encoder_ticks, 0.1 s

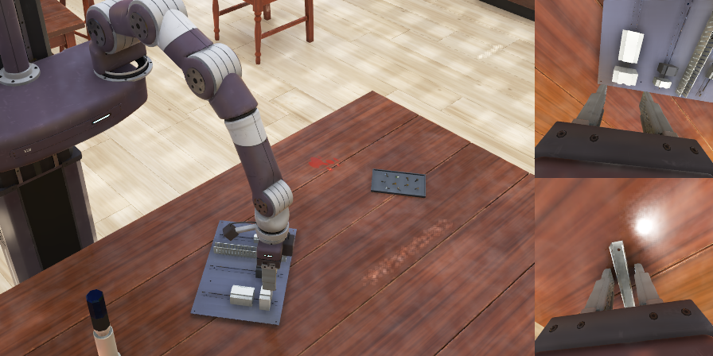R joints 28 83 25 53 -2 19 -4, 427 -391 17, -1 -1 -100, 39 92 -1, 34. L joints 5 66 33 53 0 28 34, 513 226 106, 0 0 -100, -62 78 0, 53. Torso joints 887. Base. Camera 1251 -468 1218, -57 52 -64, 67 74 1
2372,2995,2332,2651,2029,2267,2004,34,2100,2800,2428,2648,2044,2368,2436,53,887,0,0,2048

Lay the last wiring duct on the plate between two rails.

2373,2996,2331,2650,2030,2269,2003,8,2100,2800,2428,2647,2044,2368,2436,53,887,0,0,2048
